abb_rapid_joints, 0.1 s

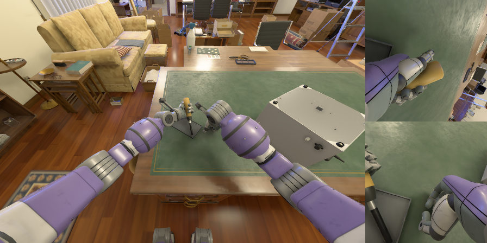R joints 57 24 -42 97 17 -94 90, 524 -121 12, -7 32 -95, 67 -69 -28, 2, tips 18 35 106, 18 59 108, 6 43 74, -10 40 66. L joints 63 11 -48 63 65 -18 120, 662 -68 80, 48 -85 21, -46 -4 89, 0, tips 66 -95 79, 21 -32 77, 5 -27 63, -11 -27 54. Torso joints 420. Base. Head 0 51. Camera 167 1 535, 63 0 -78, 1 -100 0
T_ROB_R: MoveAbsJ [57.4,24.0,-42.5,96.7,17.3,-93.7,89.7], vmax, fine, tool0;
T_ROB_R: g_MoveTo 1.6;
T_ROB_R: Set_thumb [17.7,34.6,105.8];
T_ROB_R: Set_index [18.2,59.3,107.6];
T_ROB_R: Set_middle [6.4,43.0,74.1];
T_ROB_R: Set_ring [-9.9,40.3,66.0];
T_ROB_L: MoveAbsJ [63.1,11.3,-48.1,63.2,64.8,-18.1,119.7], vmax, fine, tool0;
T_ROB_L: g_MoveTo 0.0;
T_ROB_L: Set_thumb [66.2,-95.0,79.1];
T_ROB_L: Set_index [21.2,-31.8,77.0];
T_ROB_L: Set_middle [4.9,-27.5,62.5];
T_ROB_L: Set_ring [-11.0,-27.1,53.7];
Set_torso [419.5];
Set_base [0.0,0.0,0.0];
Set_head [0.4,51.1];

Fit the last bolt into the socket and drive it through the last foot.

T_ROB_R: MoveAbsJ [57.4,24.1,-42.5,96.8,17.3,-93.7,89.7], vmax, fine, tool0;
T_ROB_R: Set_thumb [17.7,35.4,105.9];
T_ROB_R: Set_index [18.1,59.1,107.5];
T_ROB_R: Set_middle [6.3,43.2,74.3];
T_ROB_R: Set_ring [-9.8,40.4,65.2];
T_ROB_L: MoveAbsJ [61.9,10.0,-45.3,64.6,53.9,-21.5,126.8], vmax, fine, tool0;
T_ROB_L: Set_thumb [64.2,-95.4,80.1];
T_ROB_L: Set_index [21.3,-31.5,72.6];
T_ROB_L: Set_middle [4.8,-29.1,61.2];
T_ROB_L: Set_ring [-11.2,-29.2,50.7];
Set_base [-0.1,0.0,0.0];
